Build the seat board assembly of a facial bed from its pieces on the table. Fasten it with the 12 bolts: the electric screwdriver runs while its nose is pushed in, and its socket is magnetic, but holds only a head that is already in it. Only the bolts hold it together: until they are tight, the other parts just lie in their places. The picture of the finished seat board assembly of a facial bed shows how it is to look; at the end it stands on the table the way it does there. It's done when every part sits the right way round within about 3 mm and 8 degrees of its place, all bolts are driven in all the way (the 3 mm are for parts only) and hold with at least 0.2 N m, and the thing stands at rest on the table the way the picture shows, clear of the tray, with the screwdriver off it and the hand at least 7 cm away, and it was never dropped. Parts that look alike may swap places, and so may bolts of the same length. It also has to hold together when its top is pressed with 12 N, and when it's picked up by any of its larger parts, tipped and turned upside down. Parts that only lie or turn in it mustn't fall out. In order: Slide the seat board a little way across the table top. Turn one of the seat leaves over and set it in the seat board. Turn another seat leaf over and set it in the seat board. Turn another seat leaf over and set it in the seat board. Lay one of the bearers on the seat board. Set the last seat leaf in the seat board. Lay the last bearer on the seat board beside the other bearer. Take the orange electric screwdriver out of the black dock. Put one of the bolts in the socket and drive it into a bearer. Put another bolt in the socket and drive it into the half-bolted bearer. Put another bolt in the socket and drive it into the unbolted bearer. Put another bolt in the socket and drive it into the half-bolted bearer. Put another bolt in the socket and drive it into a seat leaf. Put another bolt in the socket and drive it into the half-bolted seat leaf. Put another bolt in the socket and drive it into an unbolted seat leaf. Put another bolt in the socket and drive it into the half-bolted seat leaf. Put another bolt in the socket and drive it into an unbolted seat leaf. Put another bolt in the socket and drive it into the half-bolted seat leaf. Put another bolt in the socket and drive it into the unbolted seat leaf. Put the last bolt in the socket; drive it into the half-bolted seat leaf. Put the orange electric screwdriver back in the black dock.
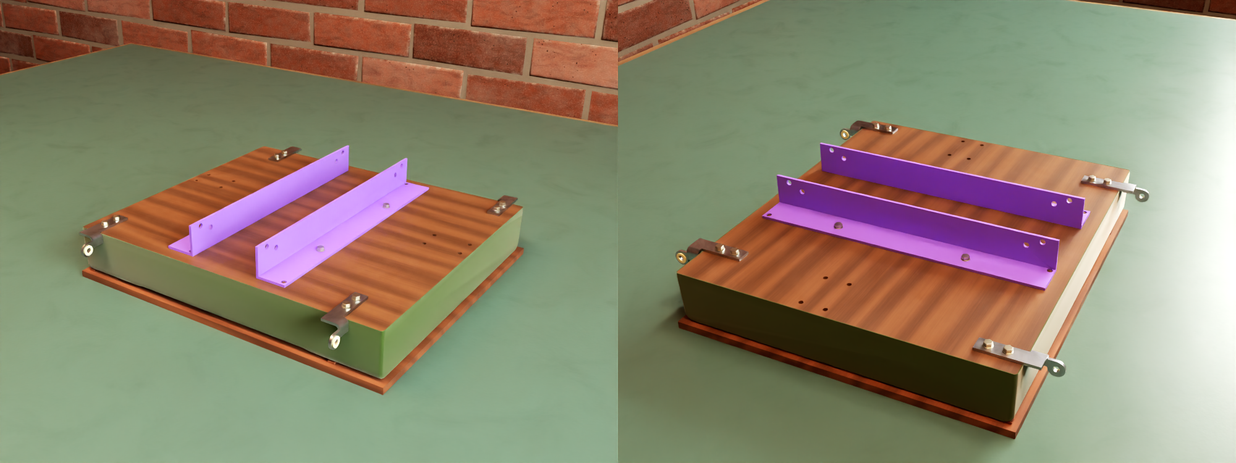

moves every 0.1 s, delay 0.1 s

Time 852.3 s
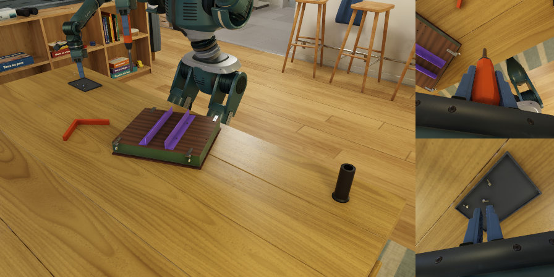C532 R355655638505599490481511598008e376571707 L426589579499600499486500599030e488527537

R505500499501539495500
R505500500502539494500
R505500500502539494500
R505500500502538494500
R505500500502537494500
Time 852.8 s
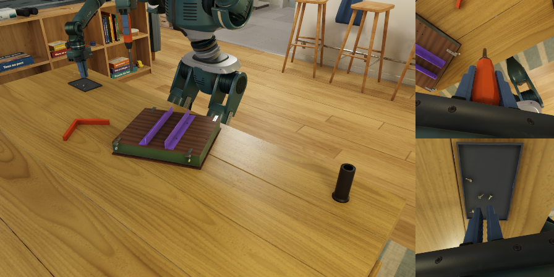C532 R358655637507599488553507585008e377571708 L426589579499600499486501599030e488527538

R505500501502534495500
R504500501501526496500
R502500500501517497500
R501500500500508499500
R500500500500502500500
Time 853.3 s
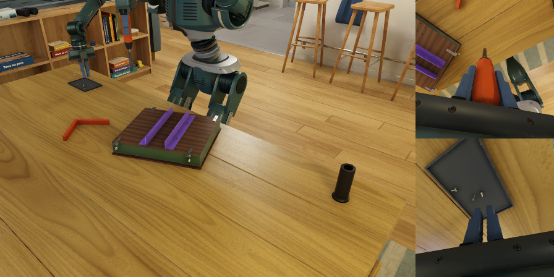C532 R360655637509599486587499550008e378570709 L426589579499600499486501599030e488527537

R500500500
hold
hold
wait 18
R500501500500499500500
R500504500502496502500
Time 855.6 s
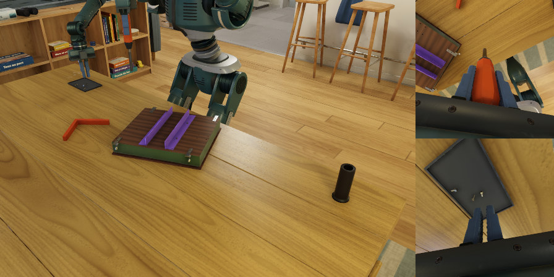C532 R360655637509599486587500550008e378570709 L426589579499600499486501599030e488527538

R500509500504493504500
R501515501507488505500
R500518502509486506500
R500516501507488505500
R500512501504492503500
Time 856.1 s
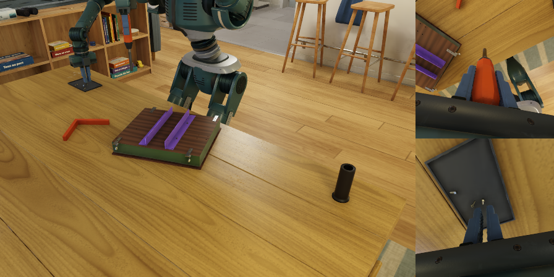C532 R360662637502600498576500565008e375574705 L426589579499600499486501599030e488527538

R500509501502496502500
R500506500501499501500
R500504500
hold
R500501500
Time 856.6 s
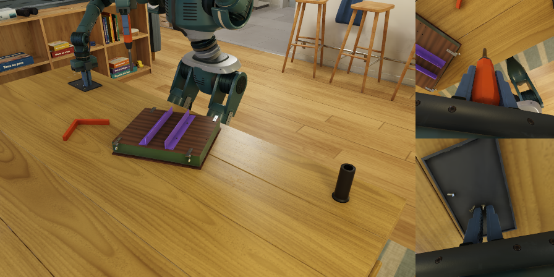C532 R360665637500600501572500569008e374576702 L426589579499600499486501599030e488527538

R500500500500500500497
hold
R500500500500500500497
hold
hold
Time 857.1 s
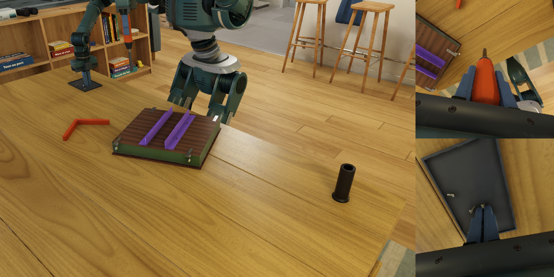C532 R360665637500600501572500569001e374577702 L426589579499600499486501599030e488527537

hold
hold
hold
R500499500
R500496500
R502492499499499500500
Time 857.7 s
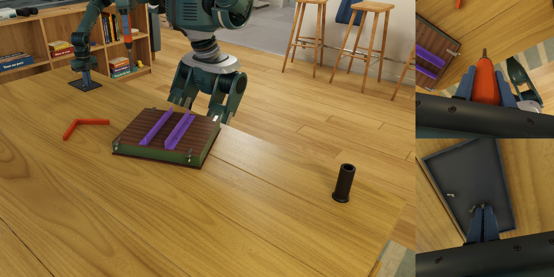C532 R360665637500600501572499569002e374577702 L426589579499600499486501599030e488527538

R505487497498495499500
R509485494495489498500
R515486489491481497500
R521489485488473496500
R524490483486469497500
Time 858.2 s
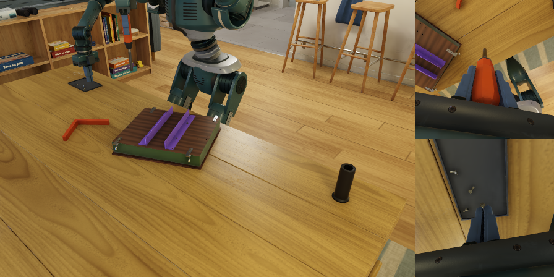C532 R365658634504600491556505583002e376574705 L426589579499600499486501599030e488527537

R526489481484468498500
R526489482483469499500
R527490482482469501500
R527490482481469503500
R527490481480469504500
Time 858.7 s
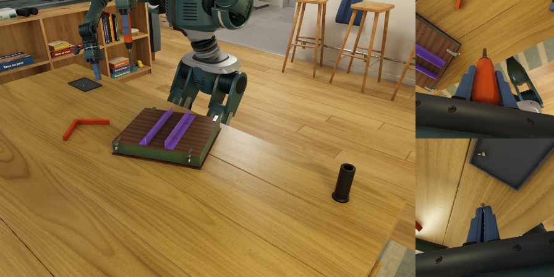C532 R379653624517593467500533594002e378571709 L426589579499600499486501599030e488527537

R527491480479470506500
R528491480478471508500
R528489482477473509500
R527489483476474510500
R526488482476475511500
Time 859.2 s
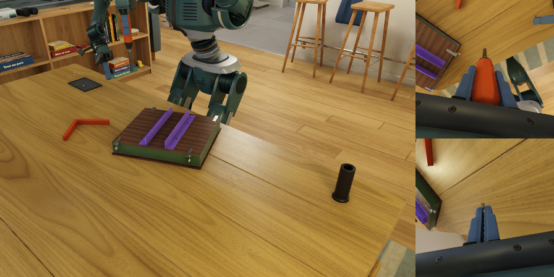C532 R393648613529578444449562560002e379571710 L426589579499600499486501599030e488527537

R526488481476476513500
R527487481475477514500
R527487482474479515500
R527487483473481516500
R526487483473482517500
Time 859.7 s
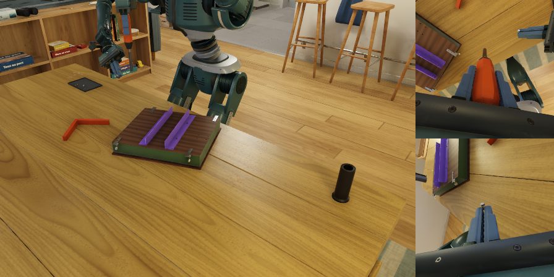C532 R407641603539556427419558501002e378574708 L426589579499600499486501599030e488527538

R524487484473484518500
R524487485473486518500
R523488485474488517500
R522489486475490517500
R517492490480493514500
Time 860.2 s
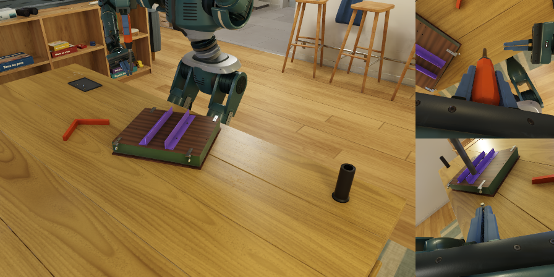C532 R420634594546531417411519458002e379585707 L426589579499600499486501599030e488527538

R512495493487496509500
R505498496494498505500
R501499499498499502500
hold
hold
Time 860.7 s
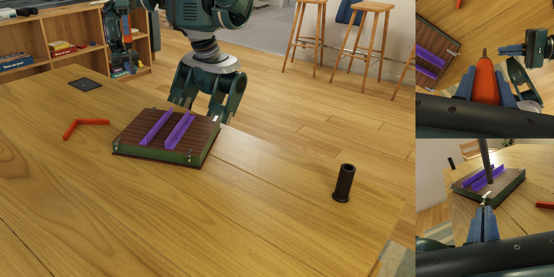C532 R424632591547522415412501452002e383594707 L426589579499600499486501599030e488527537

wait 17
R501500500 L500499500500501500500
R502501498 L502498502500503500500
R503502495 L505496505500506500500
R506503491 L506496507500508500500
R508503488501500500500 L506498507500508500500
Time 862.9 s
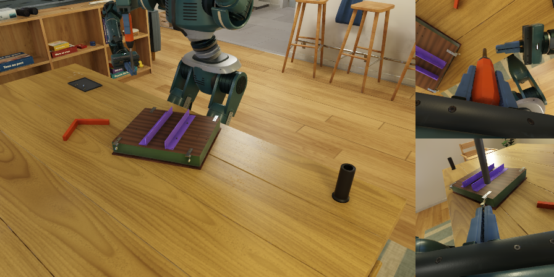C532 R425633589547522415412501452002e383595706 L427588580499600499492501600030e488526537

R507504486501500501500 L504501505501505500500
R506504486501500501500 L502502502
R505503490
R504501493
L500499500
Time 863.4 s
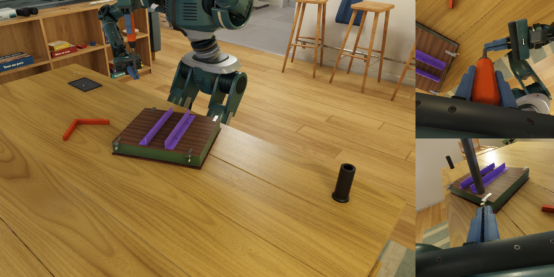C532 R428635583547524415412501452002e379598697 L429589582498600500498500600030e488527537

hold
R500500500
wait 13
L500500500
L501502500
L502504500
L502506499
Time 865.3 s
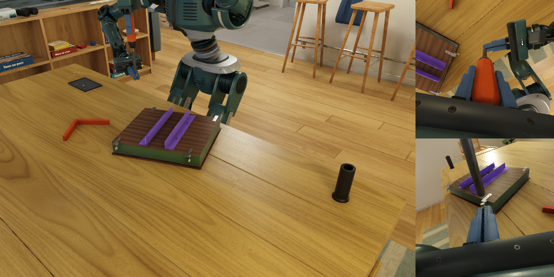C532 R429635582547524415412501452002e378598696 L429589582498600500498500600030e488527537

L502507499
L502507500
L501505500500499500500
L501503500500497500500
L501502500500494500500
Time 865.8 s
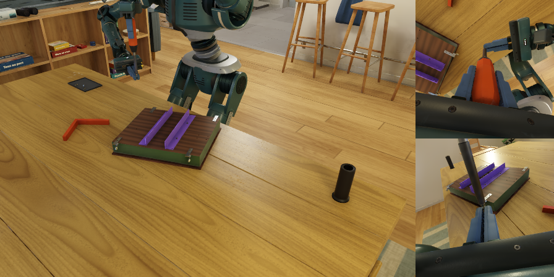C532 R429635582547524415412501452002e378598696 L430593582498600500497500600030e488529536

L500501500500490500500
L500500500500487500500
L500499500500486500500e501493504
L500499500500486500500
L500500501500488500500
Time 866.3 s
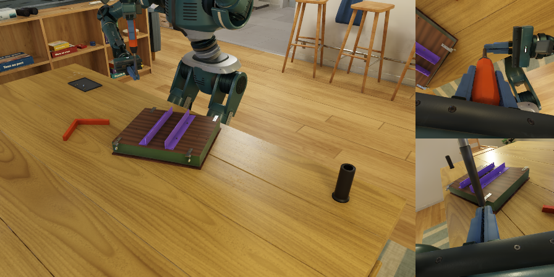C532 R429635582547524415412501452002e378598696 L430594581498600500478500598030e489527536

L500499501500492500500
L500499501500498500500
L500499500500502500500
L500499500501503500500
L500499500501503500500
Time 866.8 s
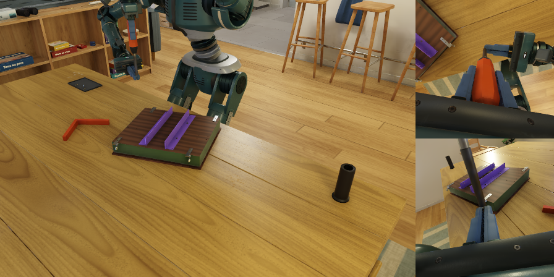C532 R429635582547524415412501452002e378598696 L430594582499600499468500595030e489526537

hold
hold
hold
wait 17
R500500500500500500515
R500500500500500500505
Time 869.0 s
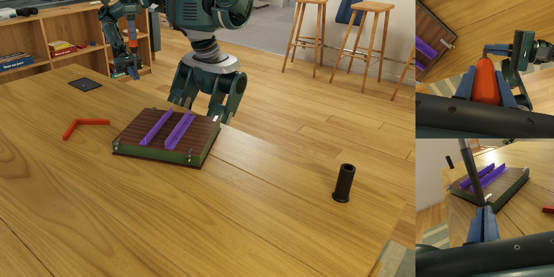C532 R429635582547524415412501452002e378598696 L430594582499600500470500595030e489527537

hold
R500500500500500500493
hold
L500498500
L500497500
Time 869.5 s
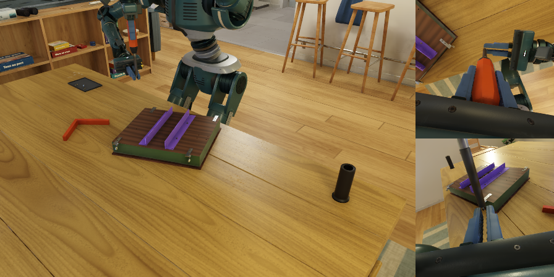C532 R429635582547524415412501452008e378598696 L430594582499600500470499595030e489527536

R499500503 L501494499
R497499506500500500503 L502492497499498500500
R491499512503500501503 L505496490499491500500
R484500518506500501497 L510502481500483500500
R474504523511501502500 L516508471500474500500e524496488
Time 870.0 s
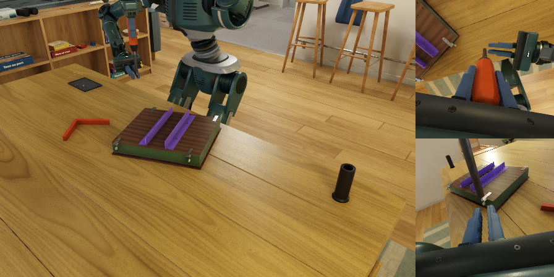C532 R427634585547526415412501452011e379596699 L431592580499600499465500594030e491526536

R465509526517502503500 L520513465500468500500
R458511528521503504500 L522517462500465500500
R456513529523504505500 L522518462500465499500e530501487
R455515530524506506500 L521518463499465499500
R454516532525506506500 L520518465499467500500
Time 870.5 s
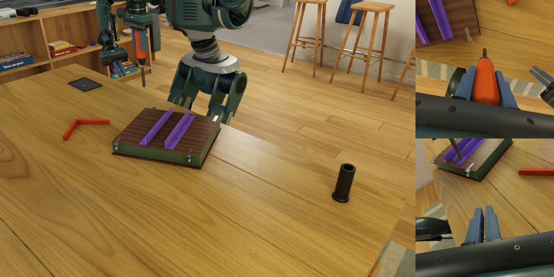C532 R408639599541554426410510457005e376575706 L442600561499600499419500558030e506526528

R454516531524506506500 L516518473500475500500
R455516530524507507503 L510517481500484500500
R456516531523507508500 L505513491500492499500
R456515532523507508500 L501508497
R456515532523508508500 L500504500
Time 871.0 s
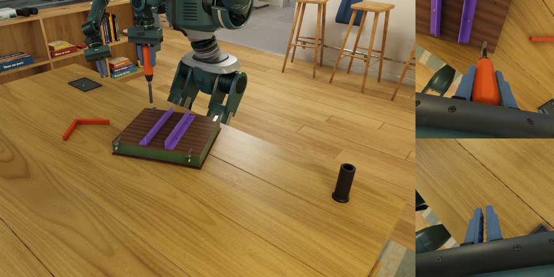C532 R383647617524586454404514475007e378570710 L449610549500600499402501521030e514529524

R456514531522508509500
R456513530521508510500
R459510528519507510500
R468507521515505507500
R480505513510504505500
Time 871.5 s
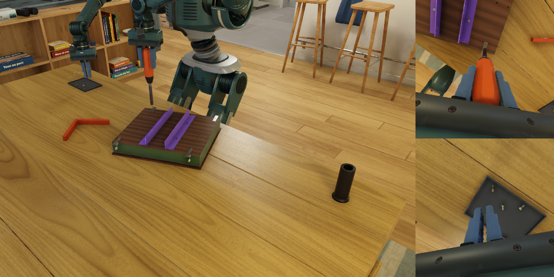C532 R359654635504599490400504494007e376572707 L449611549501600499402501521030e514530524

R490503506505502503500
hold
R500500500
hold
hold
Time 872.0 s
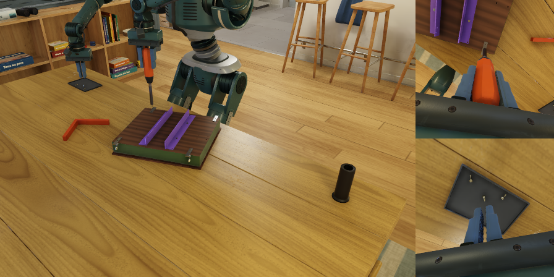C532 R353655638499600499400499498007e375573705 L449611549501600499402501521030e514530524

hold
hold
hold
hold
hold
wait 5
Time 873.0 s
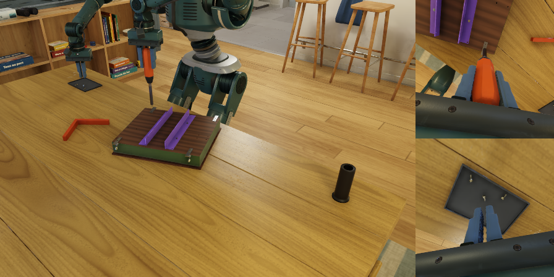C532 R353655638500600499400499498007e375573705 L449611549501600499402501521030e514530524

hold
hold
hold
hold
hold
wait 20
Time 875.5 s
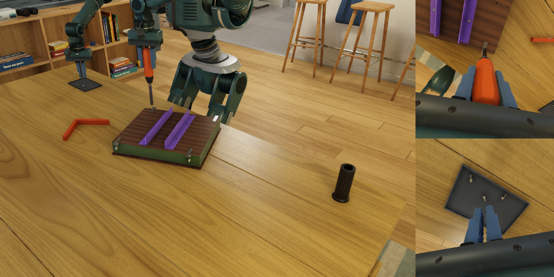C532 R353655638500600499400499498007e375573705 L449611549501600499402501521030e514530524

L500501500
L500503501e498498502
L501505502
R500500500 L501506503
L501506502
L500504500
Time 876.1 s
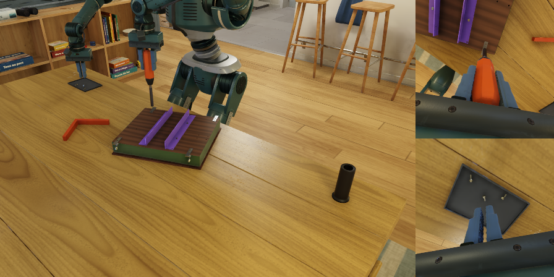C532 R353655638500600499400499498007e375573705 L449613549501600499402501521030e513530524

L500502500
L500501500
hold
hold
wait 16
L499500499
